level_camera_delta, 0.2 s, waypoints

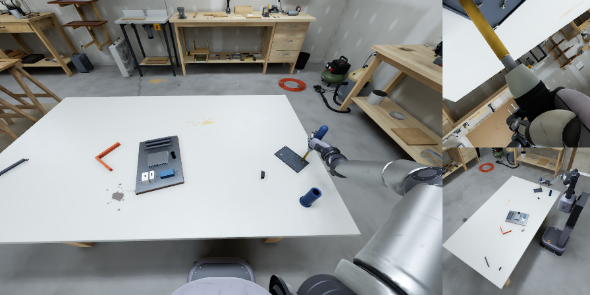R 451 505 494, 55 8 83, -83 15 54, 0, tips 14 56 98, 18 60 104, 4 31 101, -10 45 100. Base. Head 0 50. Camera 1407, 0 76 65, 100 0 0

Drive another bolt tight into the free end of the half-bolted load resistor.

R511500495501500499500t501511493i499492498m500497498r500500501 B500500500
